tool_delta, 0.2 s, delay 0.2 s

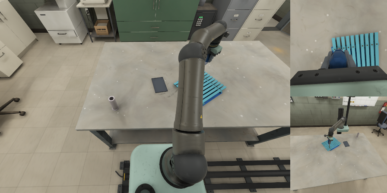R 448 505 686, 22 97 13, 50 0 -86, 33. Base. Camera 673, 0 82 57, 100 0 0

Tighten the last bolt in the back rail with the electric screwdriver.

R505498486500500500490
